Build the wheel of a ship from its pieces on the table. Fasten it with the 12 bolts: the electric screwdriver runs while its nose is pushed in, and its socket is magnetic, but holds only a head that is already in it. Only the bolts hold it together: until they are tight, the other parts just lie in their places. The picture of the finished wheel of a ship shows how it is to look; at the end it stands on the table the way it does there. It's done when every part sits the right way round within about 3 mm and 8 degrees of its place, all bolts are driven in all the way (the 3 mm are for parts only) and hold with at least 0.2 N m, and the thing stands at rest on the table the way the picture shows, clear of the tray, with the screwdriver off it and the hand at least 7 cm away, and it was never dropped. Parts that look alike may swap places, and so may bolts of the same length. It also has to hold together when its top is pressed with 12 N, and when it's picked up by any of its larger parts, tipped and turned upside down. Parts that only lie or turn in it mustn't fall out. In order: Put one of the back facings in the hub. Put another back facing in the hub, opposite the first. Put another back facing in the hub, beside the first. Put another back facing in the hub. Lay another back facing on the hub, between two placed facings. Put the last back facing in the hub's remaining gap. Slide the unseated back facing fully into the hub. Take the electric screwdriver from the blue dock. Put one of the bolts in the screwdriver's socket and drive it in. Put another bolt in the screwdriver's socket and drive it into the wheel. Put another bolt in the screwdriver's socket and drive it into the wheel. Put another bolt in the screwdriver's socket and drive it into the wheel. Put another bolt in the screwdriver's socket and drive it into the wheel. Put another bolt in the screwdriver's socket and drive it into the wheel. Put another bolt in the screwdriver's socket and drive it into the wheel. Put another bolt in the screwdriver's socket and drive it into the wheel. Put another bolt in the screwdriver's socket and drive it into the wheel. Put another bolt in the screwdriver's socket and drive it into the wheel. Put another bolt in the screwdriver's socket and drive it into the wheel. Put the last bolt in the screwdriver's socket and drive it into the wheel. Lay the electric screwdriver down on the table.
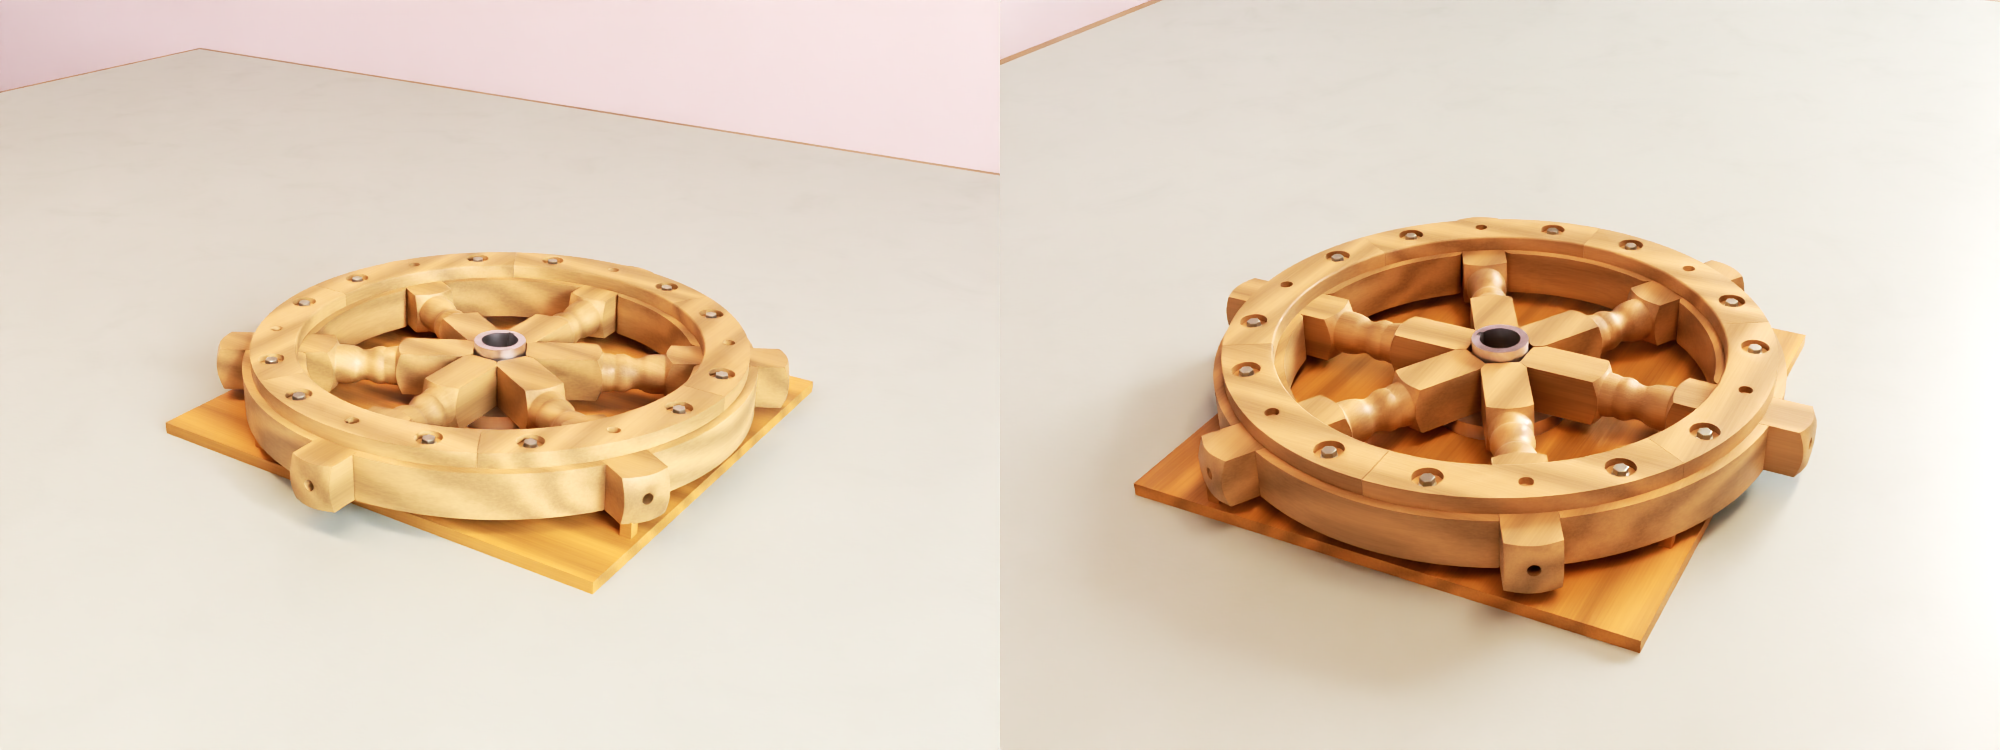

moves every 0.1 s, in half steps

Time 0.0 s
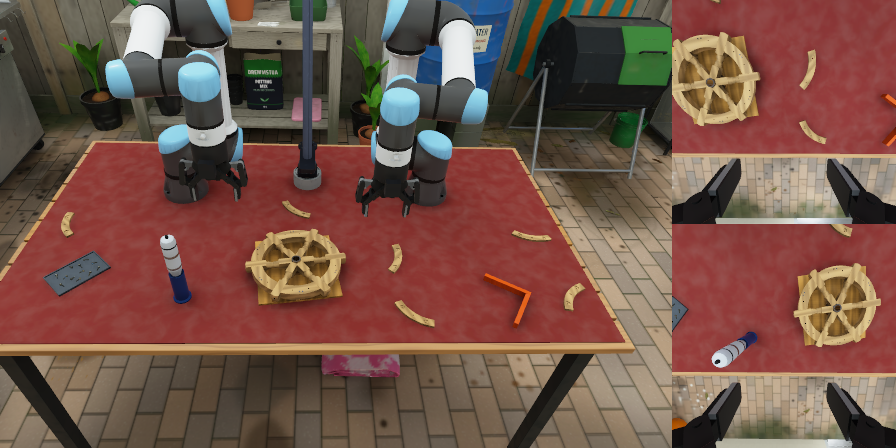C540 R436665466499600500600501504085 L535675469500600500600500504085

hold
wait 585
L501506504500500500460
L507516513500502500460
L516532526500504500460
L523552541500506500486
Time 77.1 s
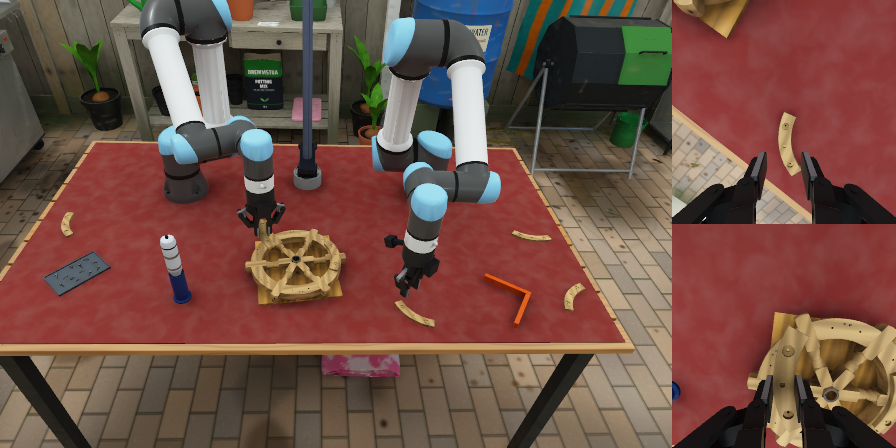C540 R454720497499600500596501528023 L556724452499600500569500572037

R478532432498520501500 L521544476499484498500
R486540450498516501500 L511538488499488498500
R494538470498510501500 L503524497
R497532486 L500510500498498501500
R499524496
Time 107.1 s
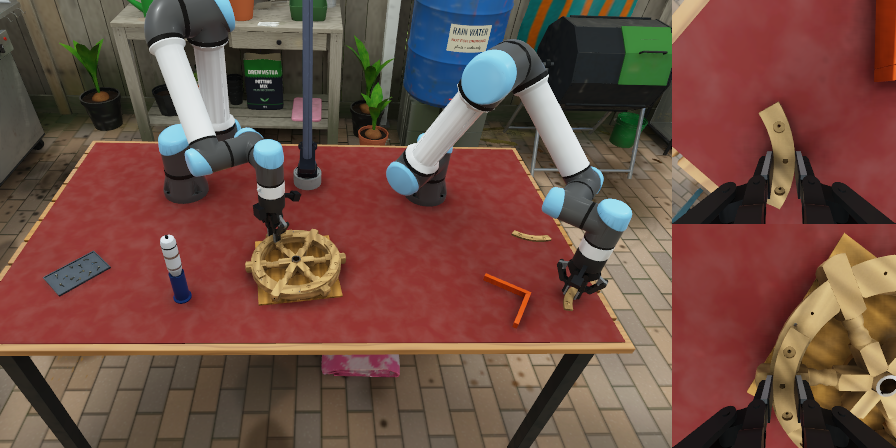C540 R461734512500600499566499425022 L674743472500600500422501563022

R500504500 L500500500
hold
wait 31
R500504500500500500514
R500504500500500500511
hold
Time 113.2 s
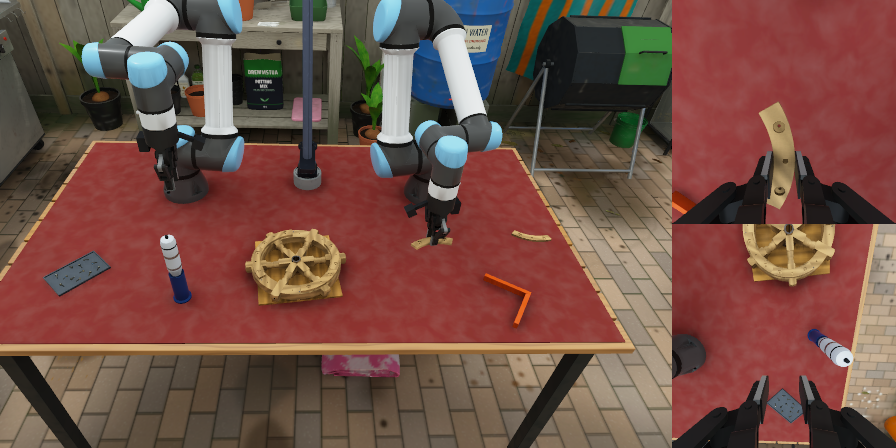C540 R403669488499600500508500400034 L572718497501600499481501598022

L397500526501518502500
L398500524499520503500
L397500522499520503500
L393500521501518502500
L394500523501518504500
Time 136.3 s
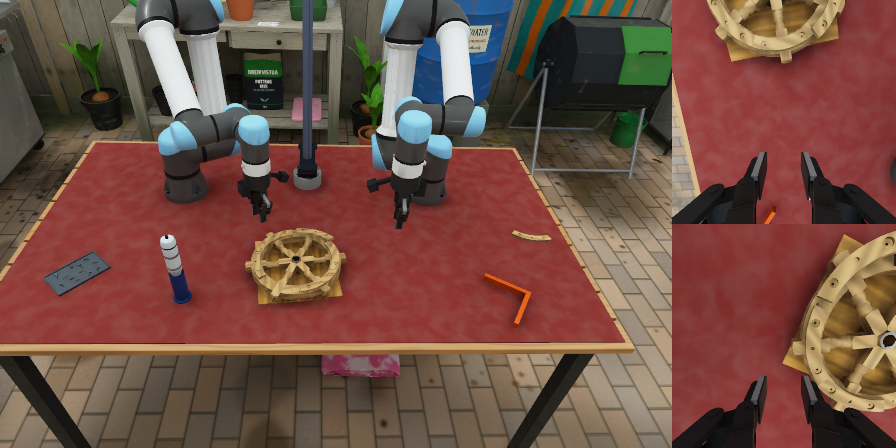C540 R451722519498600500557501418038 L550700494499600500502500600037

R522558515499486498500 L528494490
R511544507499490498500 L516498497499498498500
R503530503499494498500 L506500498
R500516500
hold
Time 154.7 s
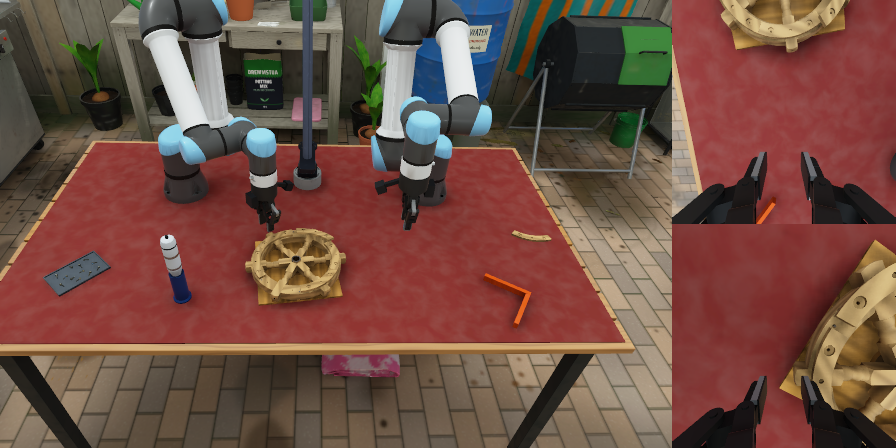C540 R454730521499600499564500423038 L554700492500600500500500600037

R500512500500498500500
R500516500
hold
R500502500
hold
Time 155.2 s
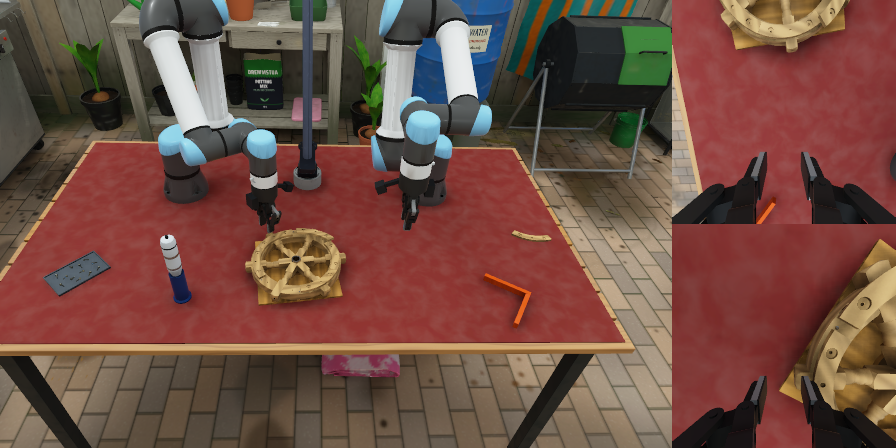C540 R454732521499600499565500424038 L554700492500600500500500600037

hold
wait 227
L508500504
L524502508
L546506516500502500500
L568510523500504500500
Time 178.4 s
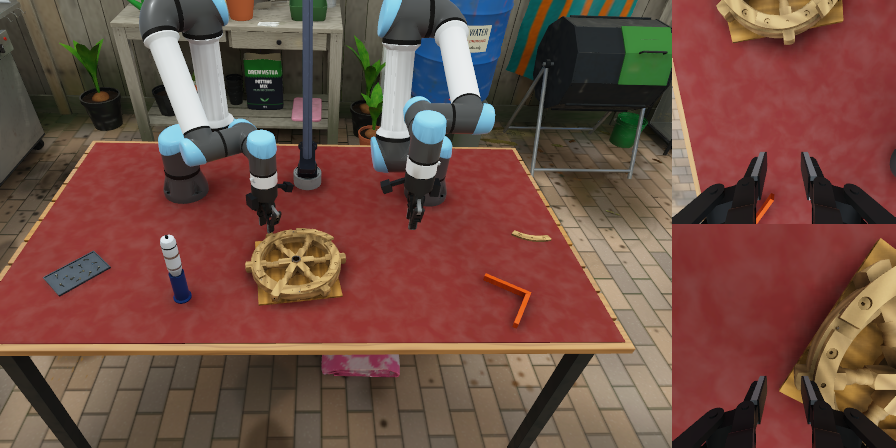C540 R454733521499600499565500424038 L559700494500600500500500600037

L582514528500504500500
L592518531500504500500
L597520533
L599518533501504497500
L601516532501504497500
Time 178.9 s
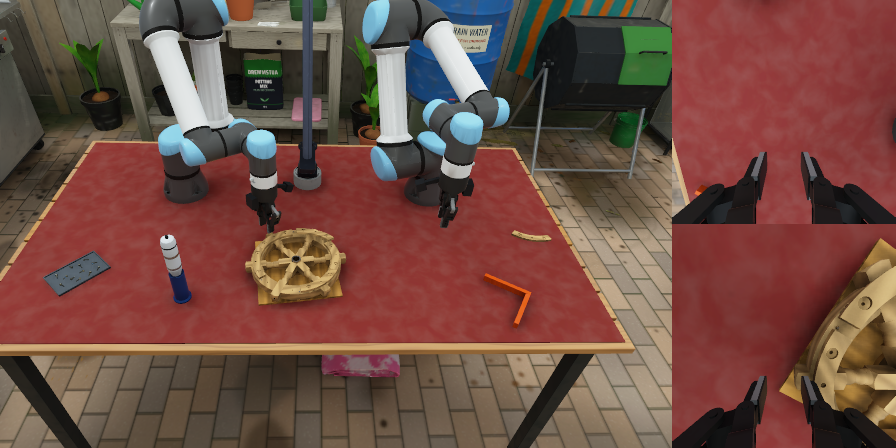C540 R454733521499600499565500424038 L584705503499600499504501600037

L599516528501504497500
L598518531501504497500
L597518533501504497500
L597518533501504497500
L599516533499504498500
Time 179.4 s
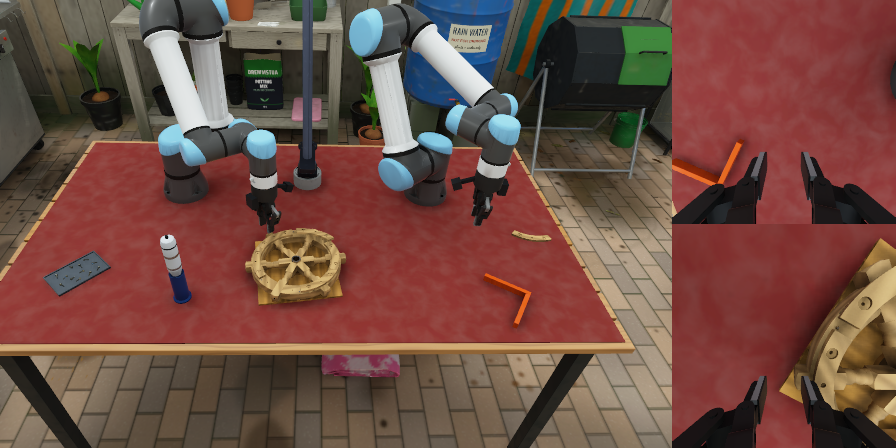C540 R454733521499600499565500424038 L610710512499600499508501600037

L601516534499504498500
L601518534501504497500
L601518534501504497500
L599518533501504497500
L598524531501504497500
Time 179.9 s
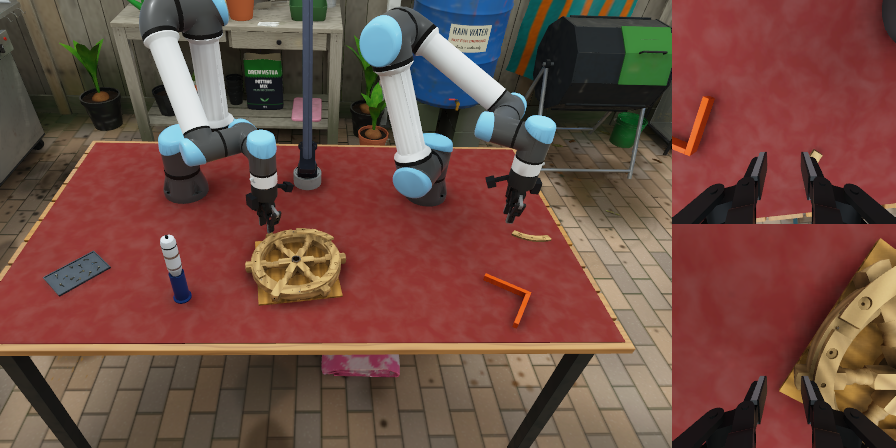C540 R454733521499600499565500424038 L638715521499600499512501599037

L592530527501504497500
L588538526501504497500
L584544527501504497500
L572548523501504497500
L555548517499504498500
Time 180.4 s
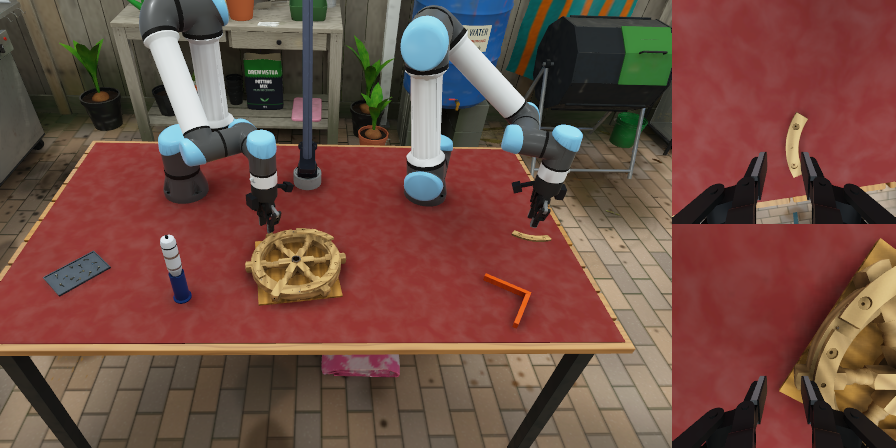C540 R454733521499600499565500424038 L660725529499600500516500599037

L534542511
L517534507501502497500
L507522502
hold
hold
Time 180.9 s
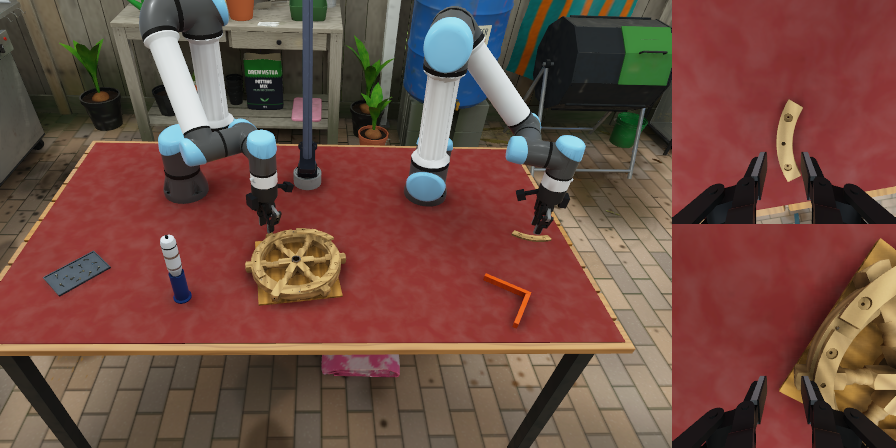C540 R454733521499600499565500424038 L665733531500600500517500599037

hold
hold
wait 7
L500502500
L501512502
L501526502
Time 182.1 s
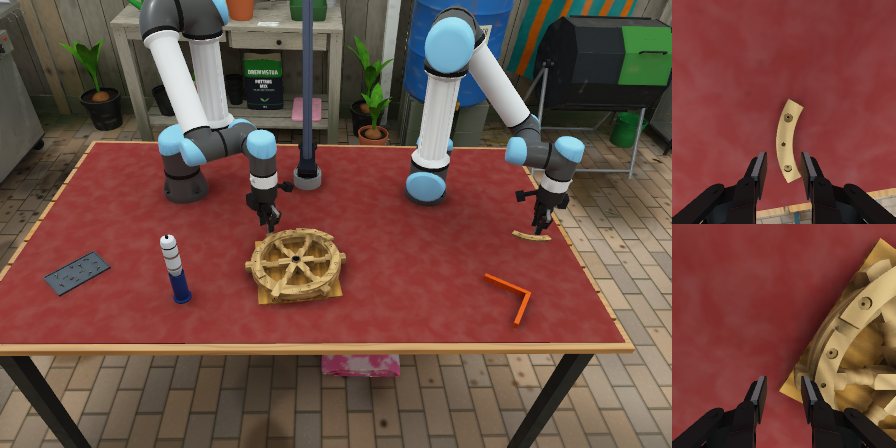C540 R454733521499600499565500424038 L665735531500600500517500599037

L501536502
L501538502
L501532502
L500522500
L500512500
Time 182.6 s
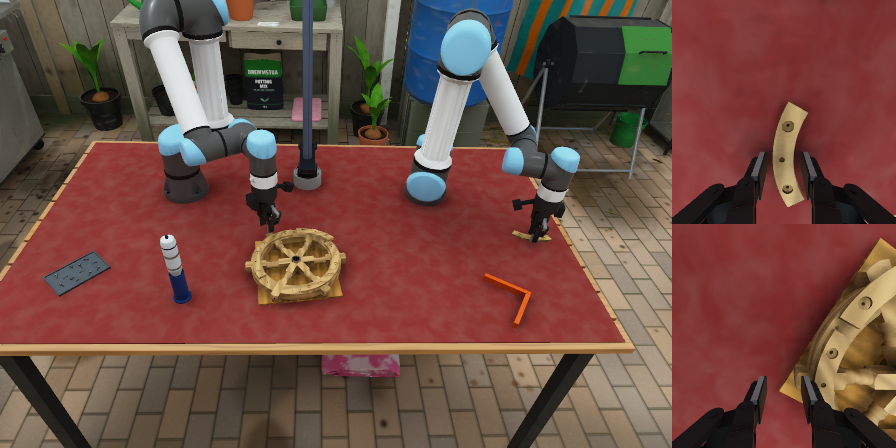C540 R454733521499600499565500424038 L666743531500600500517500599037

hold
hold
L500500500500500500492
hold
hold
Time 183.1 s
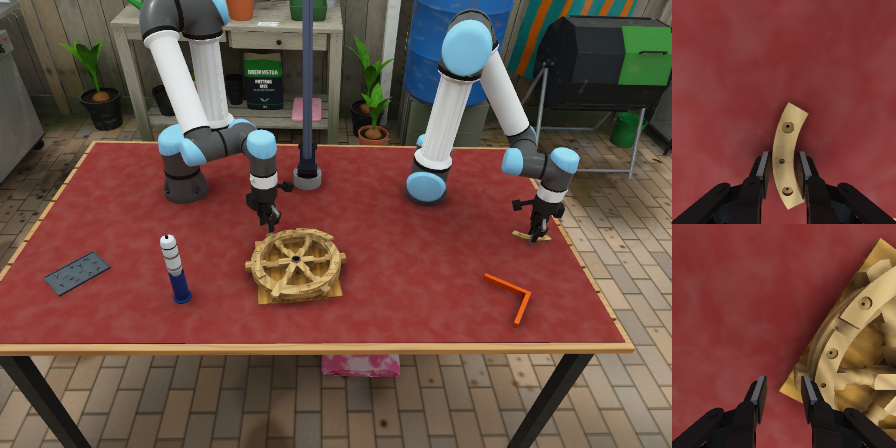C540 R454733521499600499565500424038 L666743531500600500517500599029

hold
L500500500500500500480
hold
hold
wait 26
R500496500 L500496500
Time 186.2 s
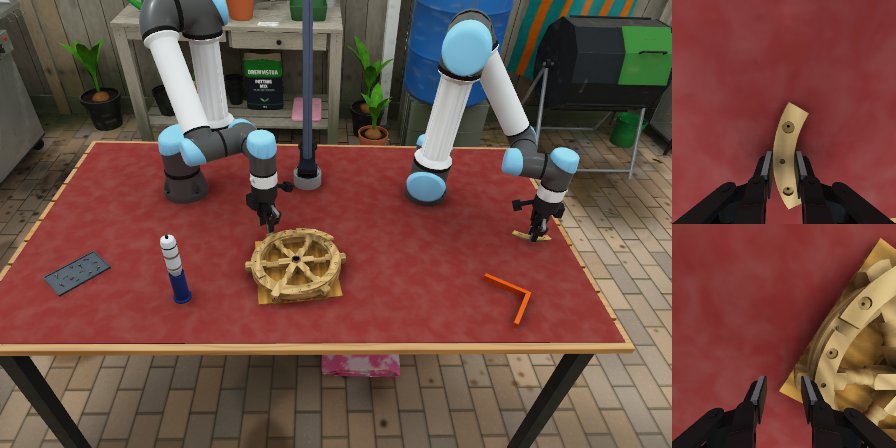C540 R454733521499600499565500424038 L666743531500600500517500599022

R500484500 L500484500
R497466499500498500500 L499466498
R490442491500488500500 L490444495
R482426479502476499525 L476430494500502500500
R468418465502464499500 L456424484
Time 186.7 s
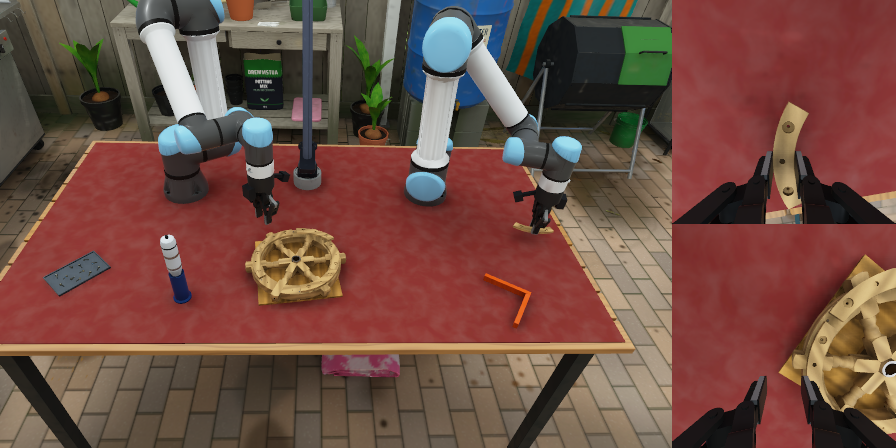C540 R452721519499600499571500430043 L663732530501600500518500598022

R457418452500454500500 L436430476
R452424443501448502500 L424444472501502502500
R449432435501444502500 L415460469501504502500
R447438430501444502500 L407474465
R445442428501446502500 L402482465501502502500
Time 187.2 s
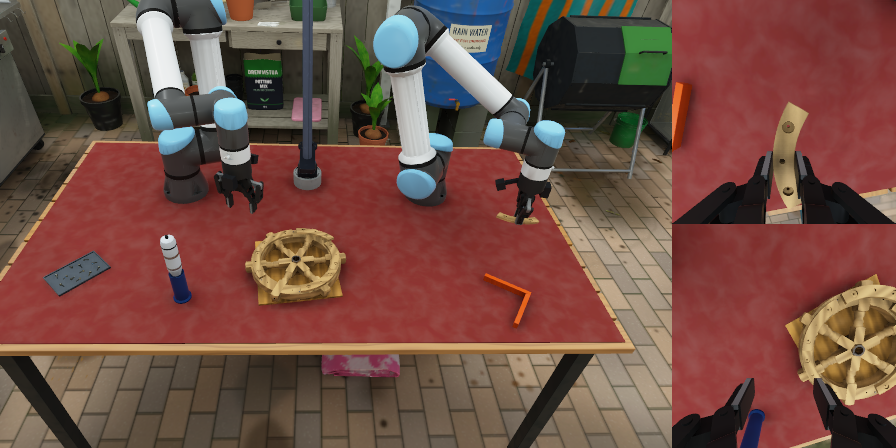C540 R439701504500600499596500471063 L642718522502600500520500598022

R440444428501444502500 L399488466
R438446429501444502500 L398494469499504503500
R438450427499446503500 L396496469
R440454426499446503500 L398498469499502503500
R440458426501446502500 L399500468499502503500
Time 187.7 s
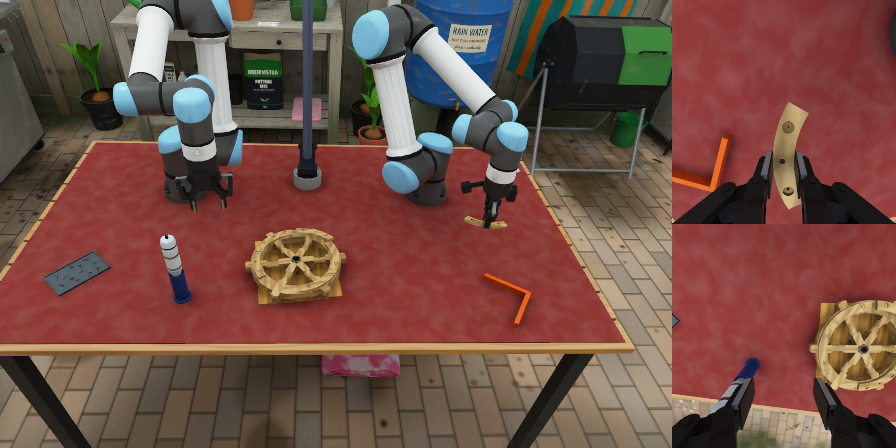C540 R423687484499600500597501523063 L615716513502600500522500598022

R437460425501446502500 L399502468499504503500
R437464425500446500500 L401502465
R438470429498446501500 L400502463
R449486440499450503500 L401504465499502504500
R464502451499456503500 L401506465499504503500
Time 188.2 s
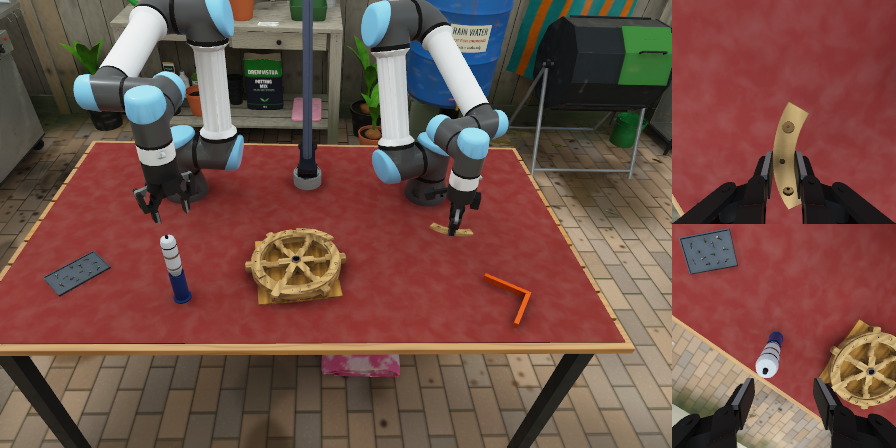C540 R406678465499600500574500568063 L588716504501600500524500597022

R476516468500468500500 L401504465499504503500
R488522485500482500500 L399504466
R496516495498492501500 L400504463499502503500
L398506464
L398504464501504502500
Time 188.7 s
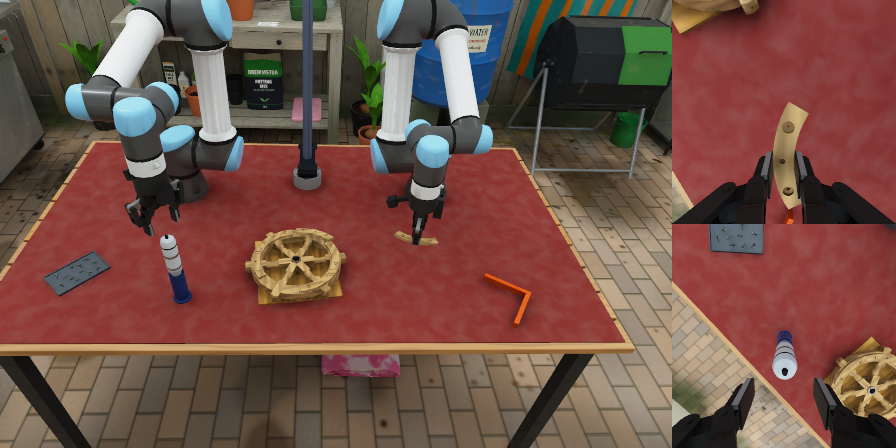C540 R403681460499600500561501579063 L561717494501600500526500596022

L398502464
L399500468499502503500
L400500470499502503500
L399502468499502504500
L401506465499504504500
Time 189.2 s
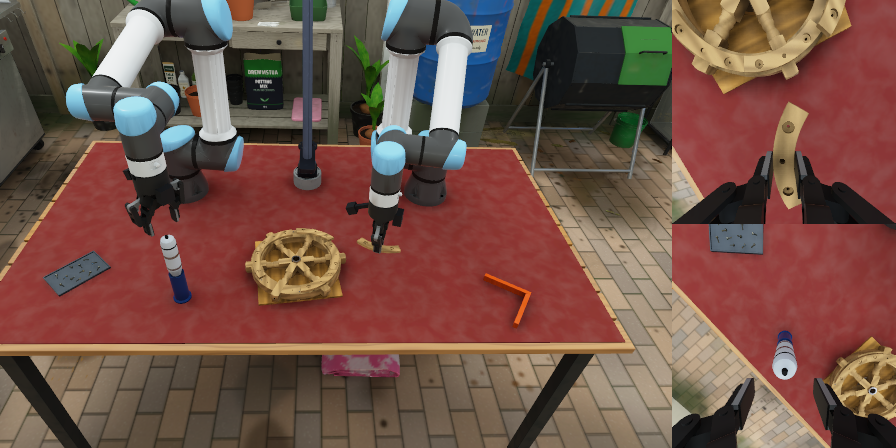C540 R403681460499600500561501579063 L533717485501600500529499596022

L402506463
L400504463
L401502465499502503500
L401502465498504501500
L401504465
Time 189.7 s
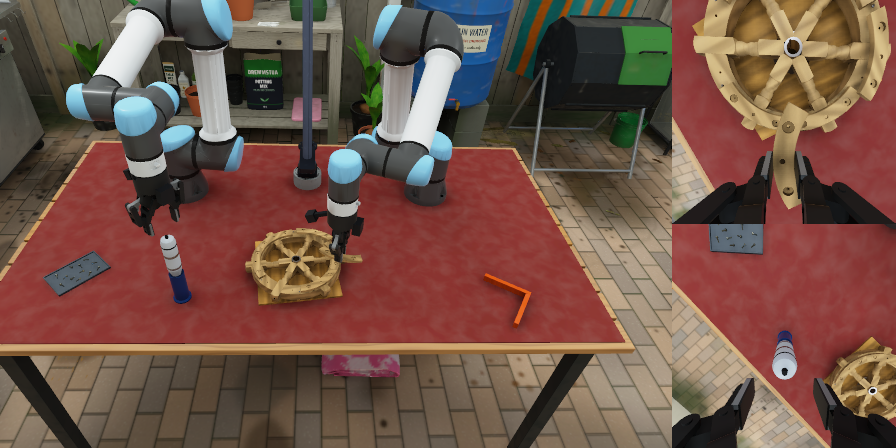C540 R403681460499600500561501579063 L507717476501600500531500595022

L399508468501502502500
L401512467
L404514468499504503500
L406522468
L412530468499502503500
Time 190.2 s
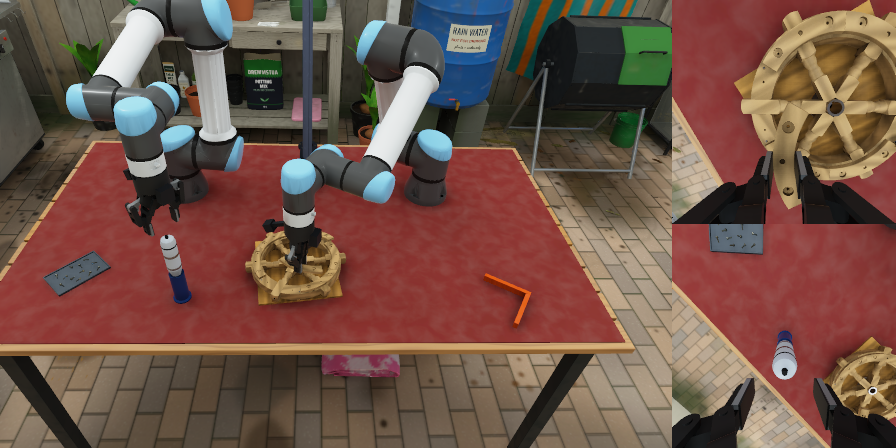C540 R403681460499600500561501579063 L481720467500600500534500594022

L431540474
L451544481
L473542489498502501500
L488534496
L497518499
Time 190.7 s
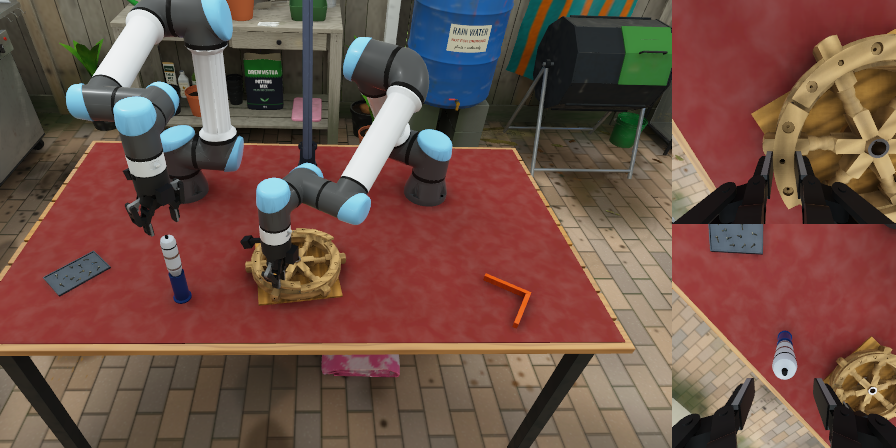C540 R403681460499600500561501579063 L469730462500600500535500594022

hold
hold
hold
L500502500
hold
hold
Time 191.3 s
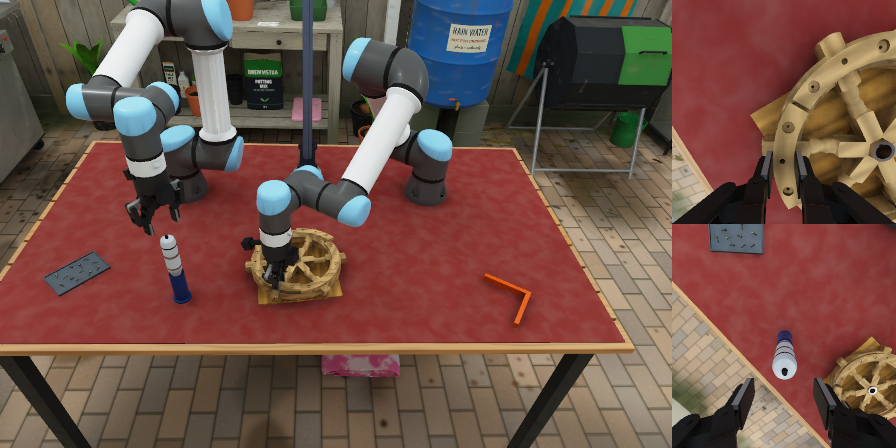C540 R403681460499600500561501579063 L469731462500600500535500594022

hold
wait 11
L501504502502500499500
L501508502
L500510500
L498508501
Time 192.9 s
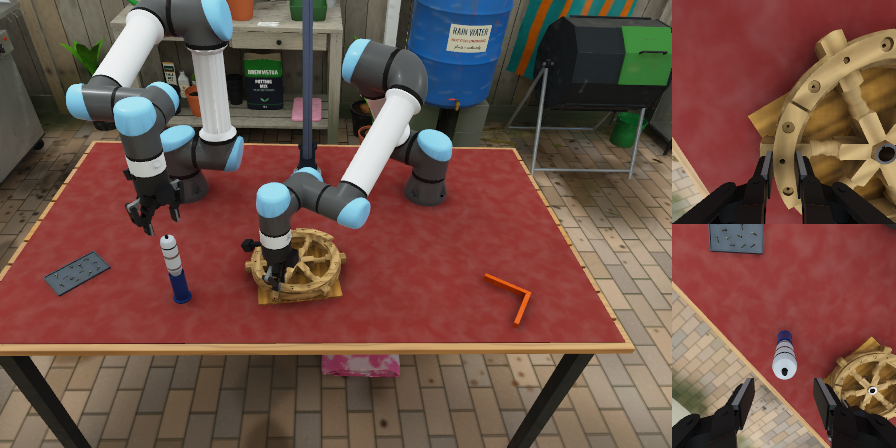C540 R403681460499600500561501579063 L469733463501600501535499594022

L499506503
L501504504
L501504504
hold
L501504502
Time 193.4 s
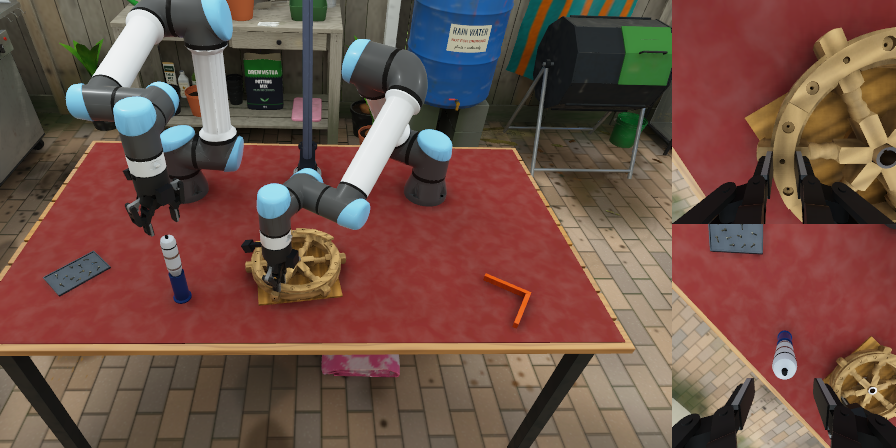C540 R403681460499600500561501579063 L469734463500600501535499594022

L500504500
L500504500
L500504500
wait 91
L502504499500500500514
L502504499500500500511
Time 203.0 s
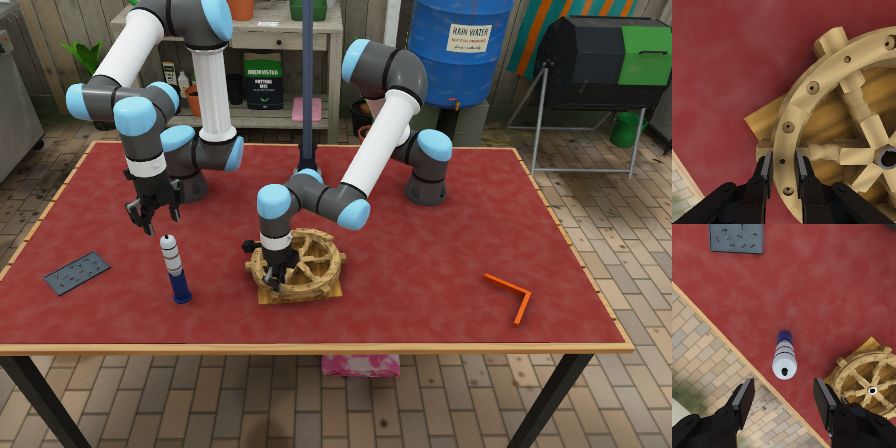C540 R403681460499600500561501579063 L469734463500600500535499594033

hold
hold
L500496500
L500482500
L502464499
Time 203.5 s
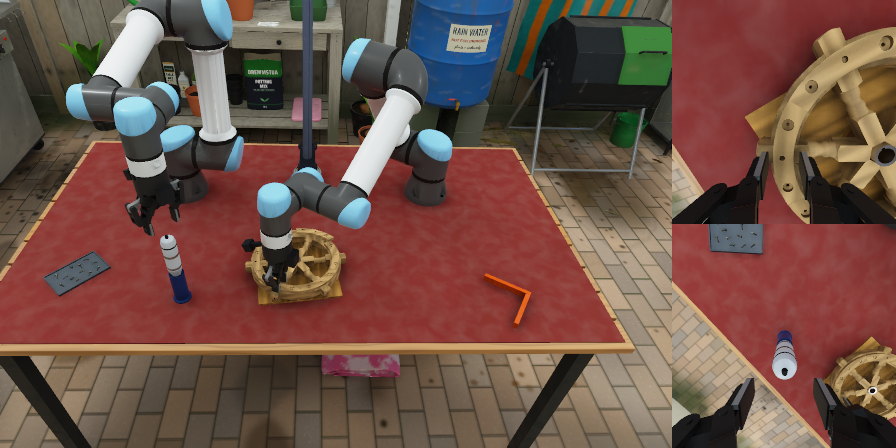C540 R403681460499600500561501579063 L470732463500600500535499594033

L506444498500502500500
L519432493500504500504
L543430489500506500500
L564446484500506500500
L581470477502506499500
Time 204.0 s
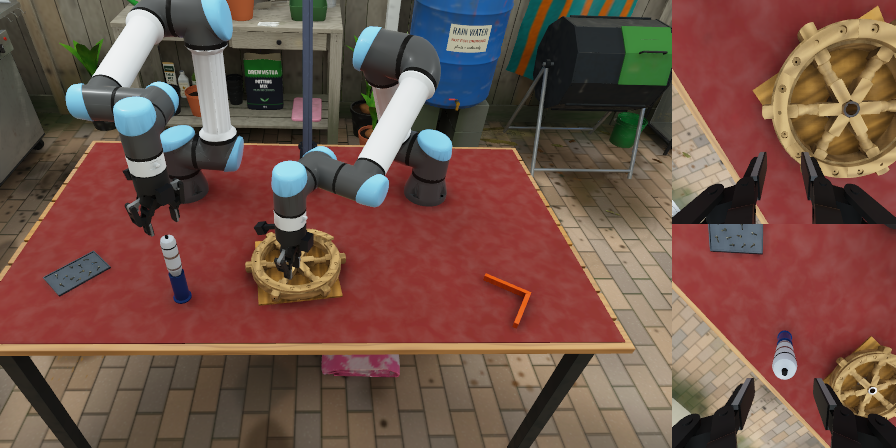C540 R403681460499600500561501579063 L481716461500600500539500592037

L589492477502508499500
L592512478500508500500
L584526479500508500500
L576540481500508500500
L563548486500508500500
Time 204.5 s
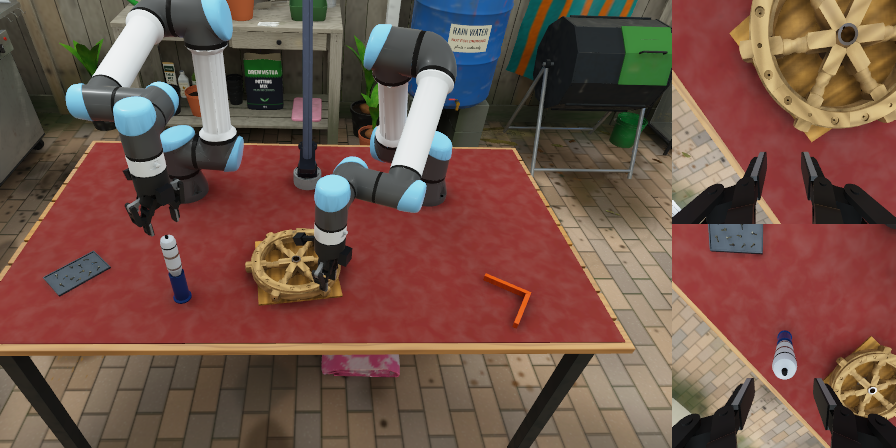C540 R403681460499600500561501579063 L503722455499600500546500589037

L541552490499506498500
L523550494499504498500
L509540497497504499500
L504524499
L501512502
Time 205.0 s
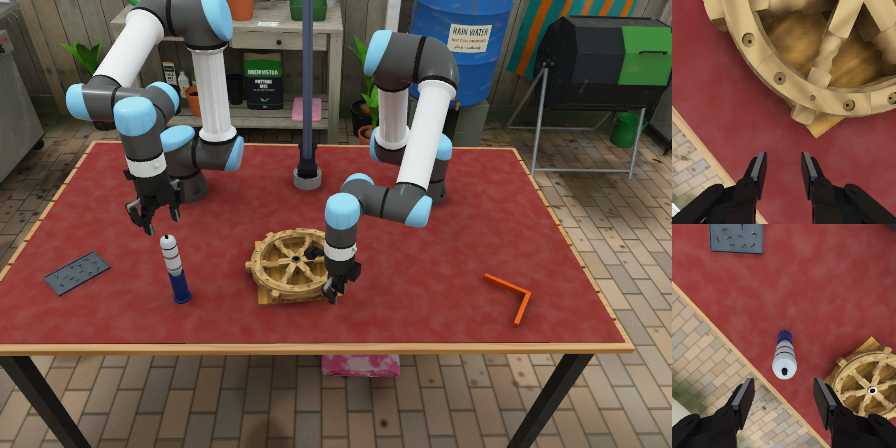C540 R403681460499600500561501579063 L508732454500600499549501587037

L500504500500500500500
hold
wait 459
L500498500
L498486501
L500470500
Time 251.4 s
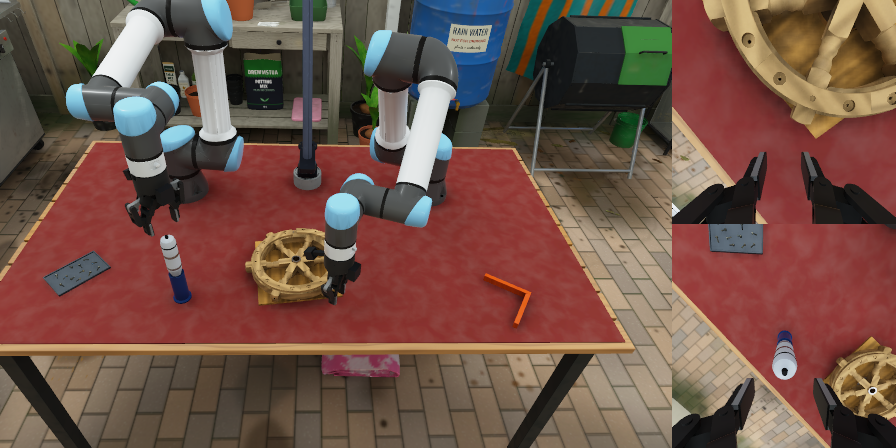C540 R403681460499600500561501579063 L508731454500600500549500587037

L509448501500496500500
L521430505500492500500
L538420510500488500500
L556416514502484499500
L567422516502482499500
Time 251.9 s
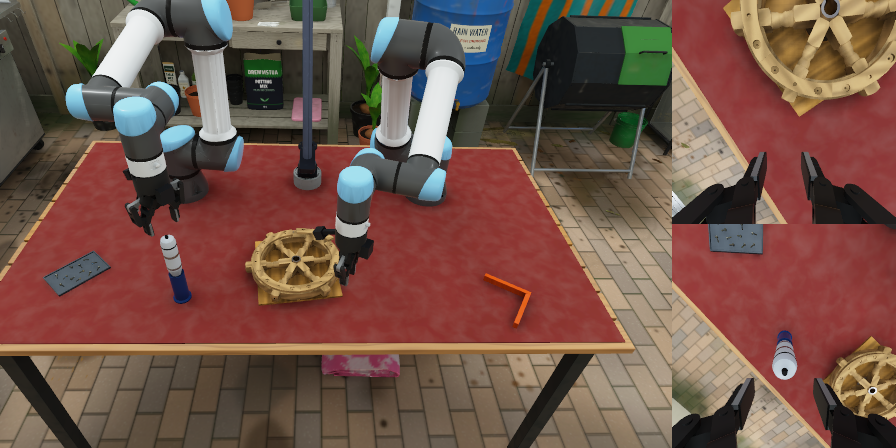C540 R403681460499600500561501579063 L516713456500600499541501591037

L573428521502482499500
L578432521502480499500
L581432518500480500500
L583438519502480499500
L585442525502482499500
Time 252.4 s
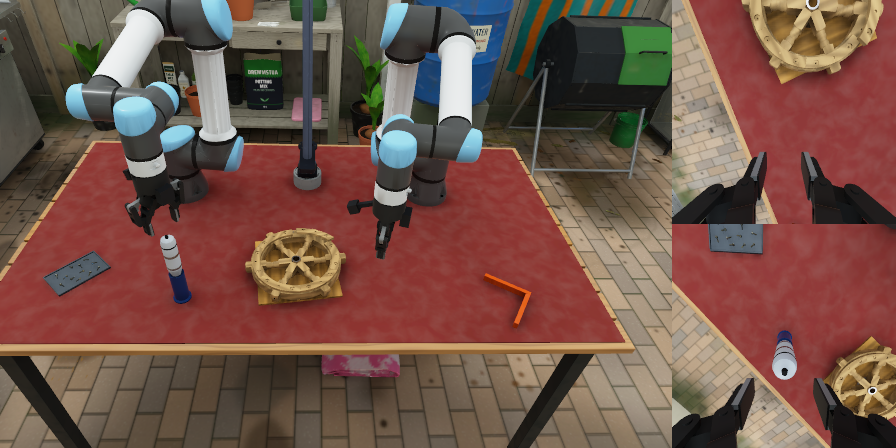C540 R403681460499600500561501579063 L537694461499600499524501597037

L588442526501480497500
R500500500 L588444526501480497500
L588448526502482499500
L588450526502482499500
L587450524502480499500
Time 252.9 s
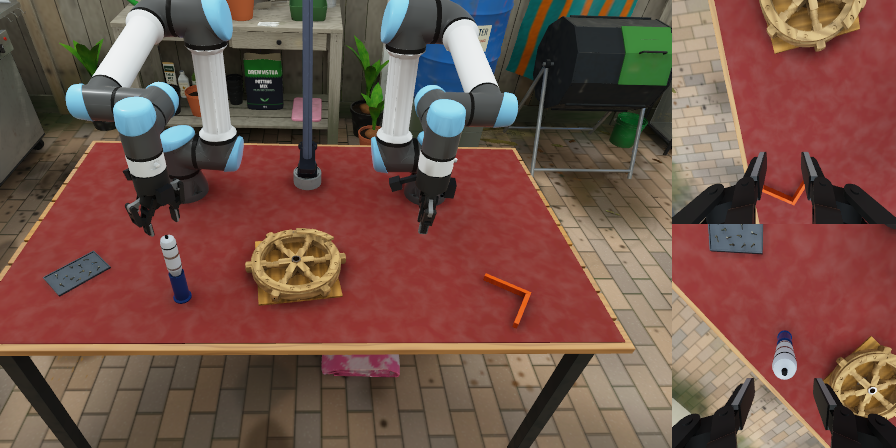C540 R403682460499600500561501579063 L561679469499600499507501600037

L587450524501480497500
L585450523501480497500
L586448522502480499500
L588444522502480499500
L586444522502480499500
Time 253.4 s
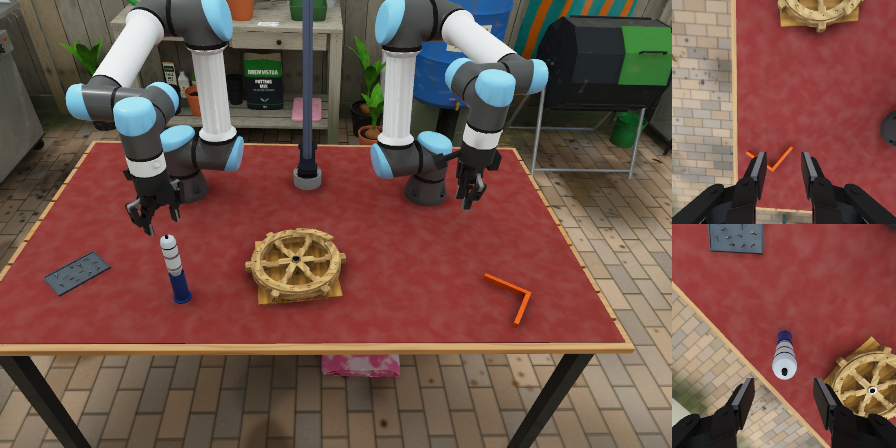C540 R403682460499600500561501579063 L584665476499600499488501599037

L585444523501480497500
L585448523502482499500
L573456519502484499500
L560466515502484499500
L545476512502488499500
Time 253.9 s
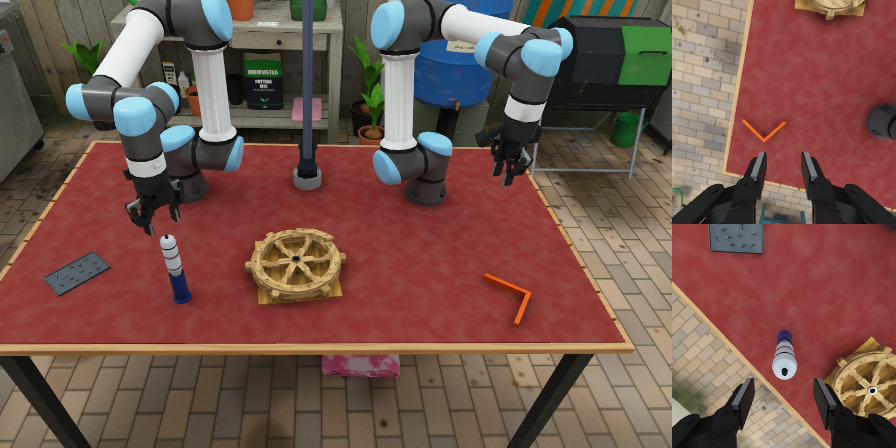C540 R403682460499600500561501579063 L604652482499600499471501596037

L532482508501492497500
L518490504
hold
hold
hold
hold
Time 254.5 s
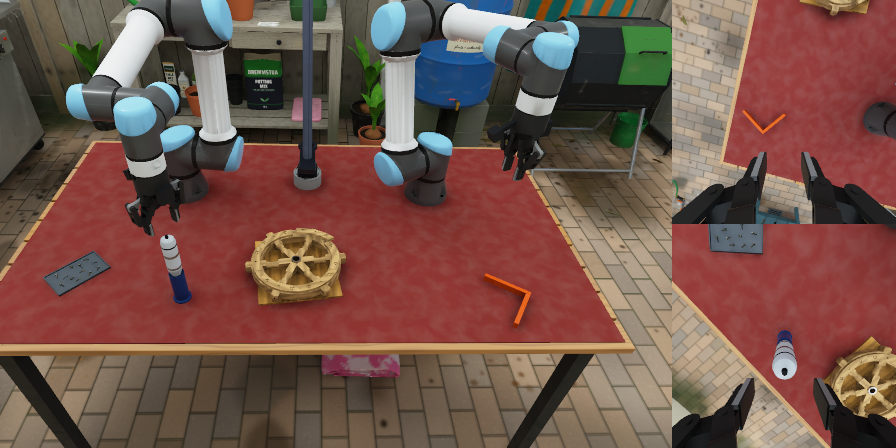C540 R403682460499600500561501579063 L609650483500600499468501595037

hold
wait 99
R500500500500500500475
R505494509500496500500
R516486520500492500500
R532480535500482500500
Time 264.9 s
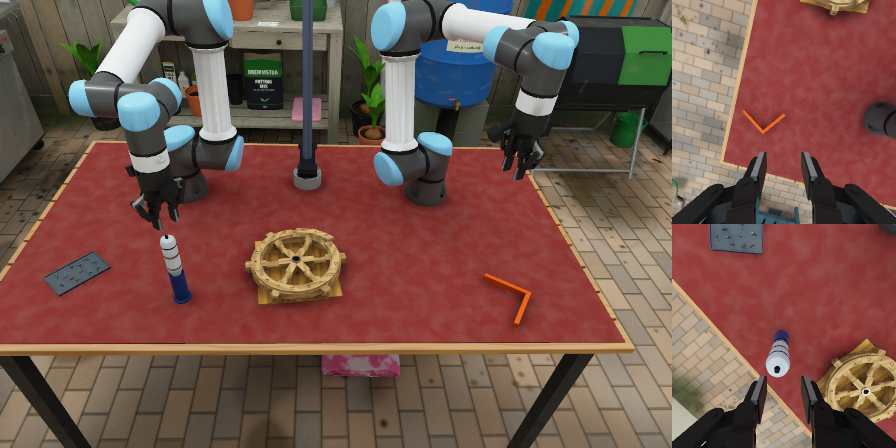C540 R406680463499600500558501582038 L609650483500600499468501595037

R546480552500472500500
R555488565500466500500
R563500575500462500500
R564520577502462499500
R565536576502462499500
